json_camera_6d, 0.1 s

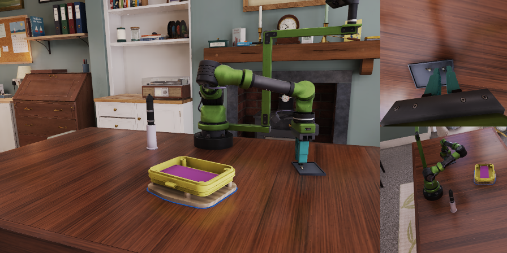R 371 104 1011, 2 98 20, 3 -20 98, 17. Camera 343, -2 -98 -20
{"arm": {"position": [0.371, 0.104, 1.011], "rotation": [-0.999, 0.014, 0.038, 0.034, -0.200, 0.979], "gripper": 0.017}}

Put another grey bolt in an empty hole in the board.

{"arm": {"position": [0.371, 0.112, 1.013], "rotation": [-0.999, 0.015, 0.038, 0.034, -0.200, 0.979], "gripper": 0.017}}
